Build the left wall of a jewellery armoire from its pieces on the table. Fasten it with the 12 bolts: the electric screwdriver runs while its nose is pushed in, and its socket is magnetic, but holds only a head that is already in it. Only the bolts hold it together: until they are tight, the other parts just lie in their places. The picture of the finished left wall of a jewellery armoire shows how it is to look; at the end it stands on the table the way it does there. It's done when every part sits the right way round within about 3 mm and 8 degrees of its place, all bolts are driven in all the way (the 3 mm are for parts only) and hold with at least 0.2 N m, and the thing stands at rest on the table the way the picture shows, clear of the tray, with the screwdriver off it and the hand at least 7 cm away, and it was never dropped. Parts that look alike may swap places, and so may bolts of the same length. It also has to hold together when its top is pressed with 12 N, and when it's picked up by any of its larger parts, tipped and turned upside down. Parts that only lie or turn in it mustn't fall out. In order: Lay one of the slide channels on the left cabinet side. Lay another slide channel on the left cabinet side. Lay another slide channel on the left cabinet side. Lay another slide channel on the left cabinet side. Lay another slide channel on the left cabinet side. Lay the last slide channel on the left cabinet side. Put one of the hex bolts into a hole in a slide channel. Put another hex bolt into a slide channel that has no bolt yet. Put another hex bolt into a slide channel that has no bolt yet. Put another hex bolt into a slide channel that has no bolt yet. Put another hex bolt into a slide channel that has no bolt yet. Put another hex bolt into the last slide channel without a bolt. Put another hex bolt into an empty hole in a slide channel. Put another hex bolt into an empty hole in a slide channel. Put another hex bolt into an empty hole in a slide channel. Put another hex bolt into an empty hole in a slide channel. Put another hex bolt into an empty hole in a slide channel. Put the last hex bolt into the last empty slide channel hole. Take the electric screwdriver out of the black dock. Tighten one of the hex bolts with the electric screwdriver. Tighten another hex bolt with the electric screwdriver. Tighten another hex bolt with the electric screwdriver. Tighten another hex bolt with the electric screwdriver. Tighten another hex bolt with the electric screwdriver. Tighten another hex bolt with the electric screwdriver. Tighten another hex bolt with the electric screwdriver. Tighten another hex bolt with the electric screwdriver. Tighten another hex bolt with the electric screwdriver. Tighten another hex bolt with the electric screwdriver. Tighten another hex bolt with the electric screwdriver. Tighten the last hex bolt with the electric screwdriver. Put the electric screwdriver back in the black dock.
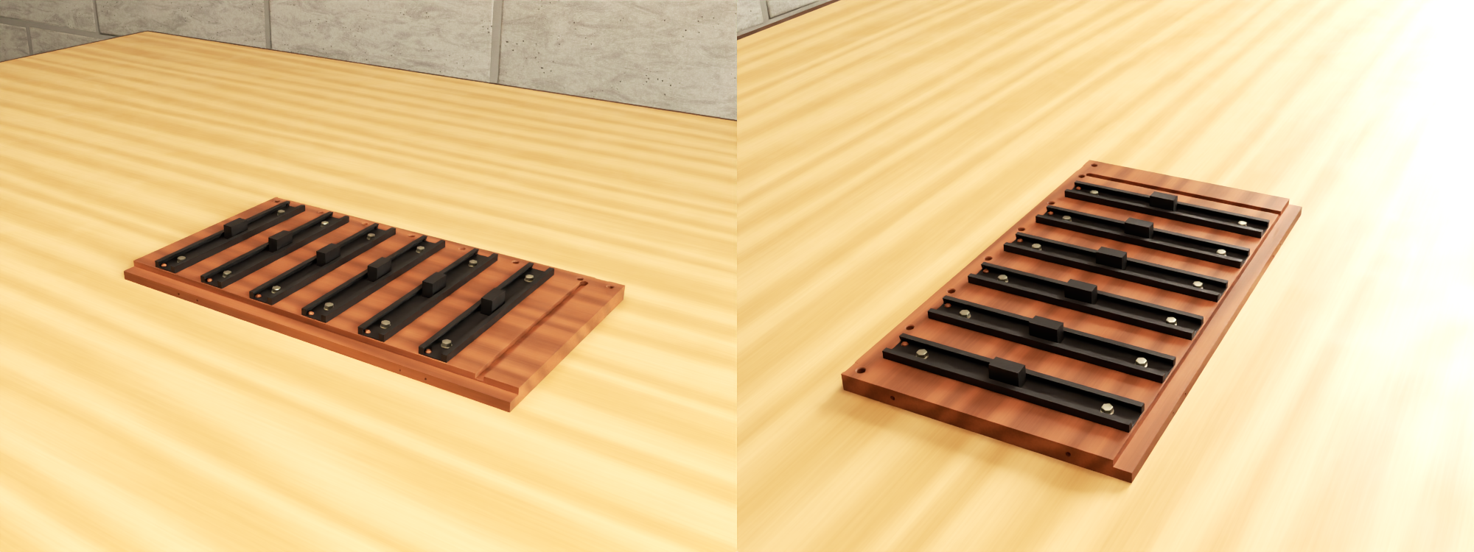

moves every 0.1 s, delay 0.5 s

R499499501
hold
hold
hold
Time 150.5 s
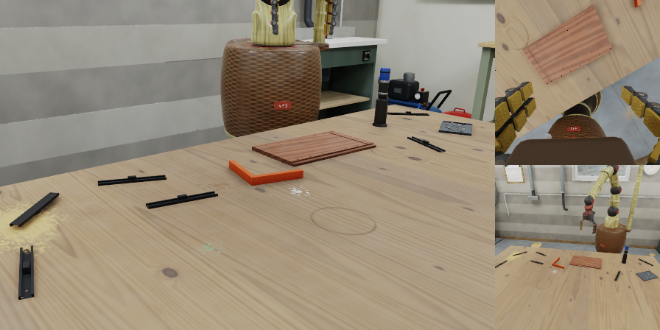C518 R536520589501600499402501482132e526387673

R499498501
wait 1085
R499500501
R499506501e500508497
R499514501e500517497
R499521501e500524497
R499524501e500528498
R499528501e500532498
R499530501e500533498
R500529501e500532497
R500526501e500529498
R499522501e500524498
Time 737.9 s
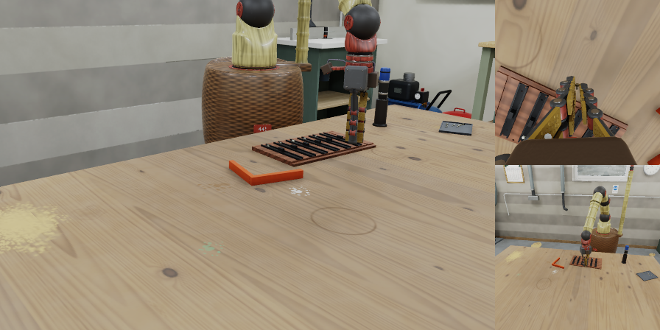C518 R565579549502600501469501405007e535436620

R460498469499478501500
R461499470499478500500
R460498471499478500500
R463499474499479500500
R468503478500483501500
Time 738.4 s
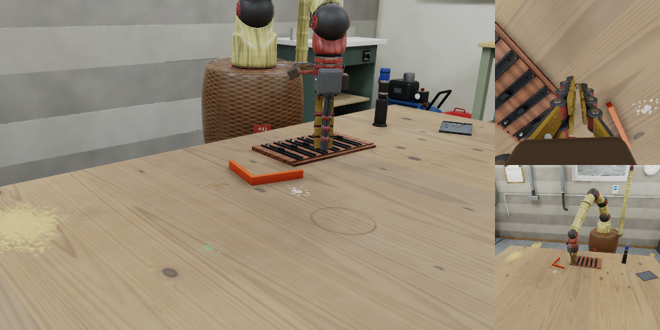C518 R544579532502600501510500401007e524441611

R477506483499488501500
R487509490499493500500
R494509496499496500500
R499506500
R500502501
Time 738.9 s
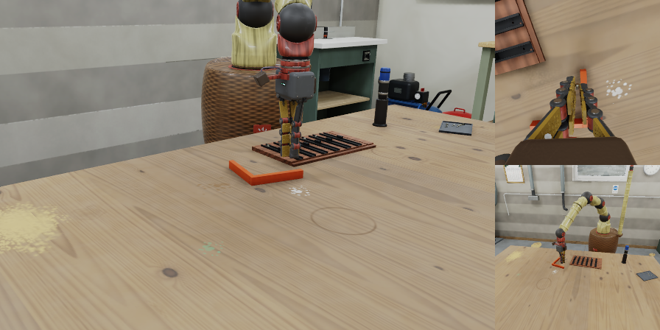C518 R524580517501600501547500412007e514449603

hold
hold
hold
hold
hold
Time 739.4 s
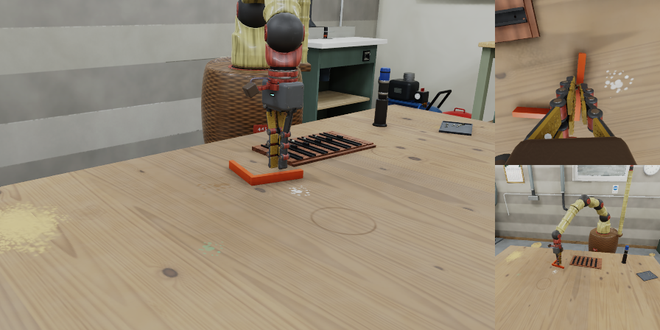C518 R521584514501600500553500415007e513453601

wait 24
R500500500
R499501500
R499502500
R499502500
R499502501
R499502501
hold
R500500501
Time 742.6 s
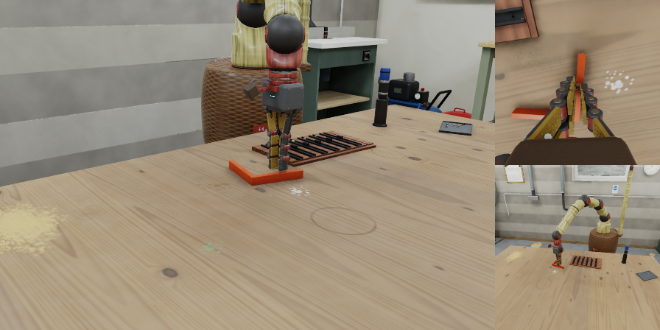C518 R521585514501600500553500415007e513453600

hold
hold
hold
hold
hold
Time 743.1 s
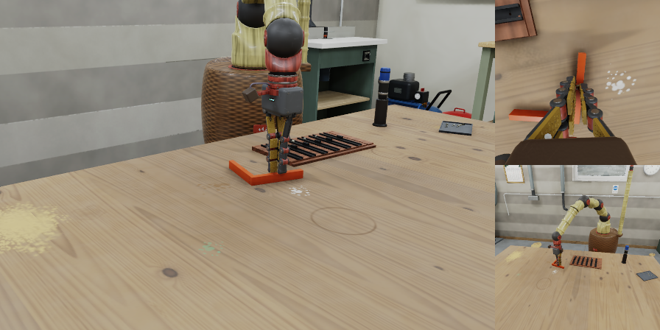C518 R521586514501600500553500415007e513454600

R500499501500500500508
hold
hold
hold
hold
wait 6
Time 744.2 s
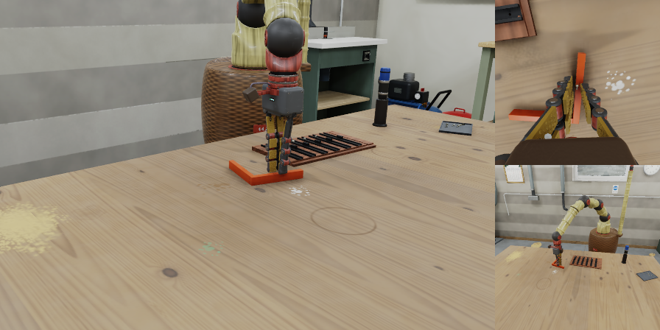C518 R521586514501600500553500415014e513454600

R500498502500501501500
R500497502499501503500
R502496501497500506500
R503495501495500509500
R503495502493501513500
R503495502492502515500
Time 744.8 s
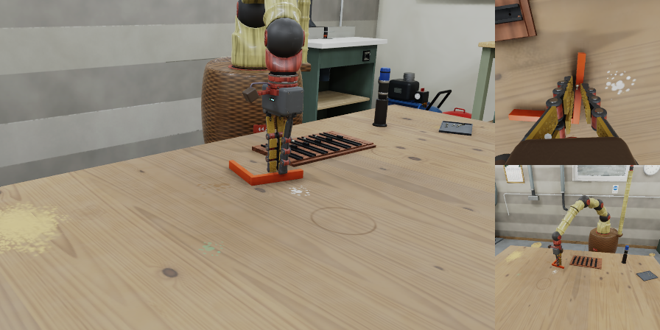C518 R521586514501600500553500415014e513454600

R503495502491502515500
R503496502491501516500
R503497502492501516500
R503497501492501516500
R502498502492502516500
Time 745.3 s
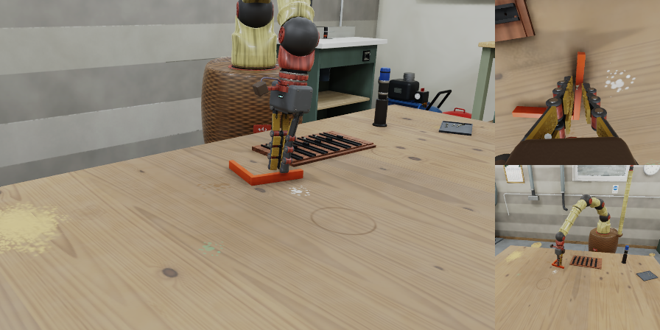C518 R522585514485599492552501414015e520451603

R502498502491502516500
R502498502491501516500
R503498502491501516500
R502499502491502516500
R502500502491502516500
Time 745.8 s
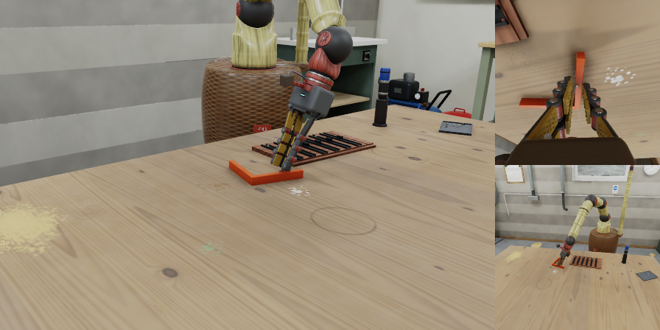C518 R524585515459589479549502413015e532453607

R501500502492501516500
R502500502492501516500
R501500502491501516500
R502501502491501516496
R501501502492502515500
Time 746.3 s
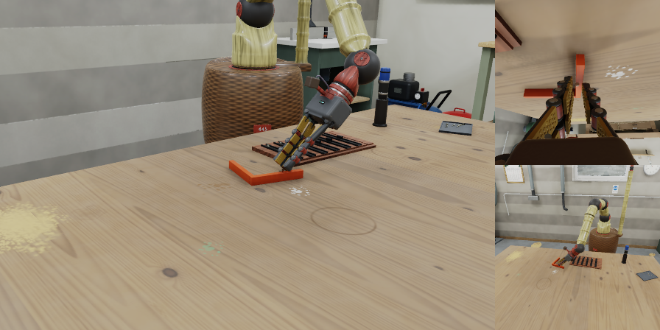C518 R525585516435569468546502411015e543463607

R501501502493501514500
R500500501494501511506
R500499502496500507500
R500498502498500503514
R499498501
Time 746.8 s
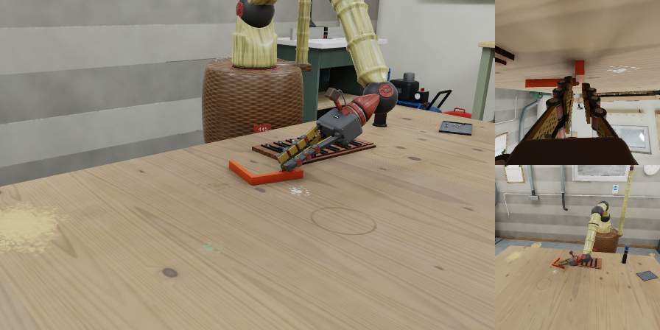C518 R526586517419543461544501410015e552478605

hold
hold
R499499501500500500503
hold
R499498501500500500489
